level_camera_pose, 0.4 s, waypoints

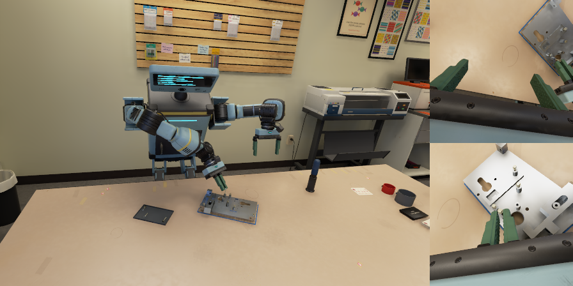R 93 663 1048, 52 71 -47, -70 5 -71, 8. L 292 497 1129, 5 98 -17, -96 0 -28, 110. Base. Camera 731, 3 38 92, 100 -7 0
R523666512552571453430505429008 L573624532505598483404500472110 B500500500

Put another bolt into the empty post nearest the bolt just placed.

R523666512552571453430505429006
